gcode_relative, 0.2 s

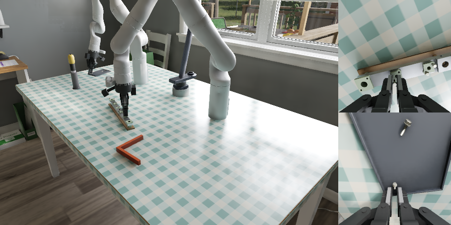R 226 -728 790, 32 2 -95, -5 100 0, 8. L 438 91 824, 0 -3 -100, -48 -88 3, 6. Camera 981 1032 1339, -59 -68 -44, -76 65 -1

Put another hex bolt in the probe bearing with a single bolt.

T1 G91 G1 X0.0 Y0.0 Z0.0 A0.0 B0.0 C0.0 S9.0
T2 G91 G1 X0.0 Y0.0 Z0.0 A0.0 B0.0 C0.0 S0.0
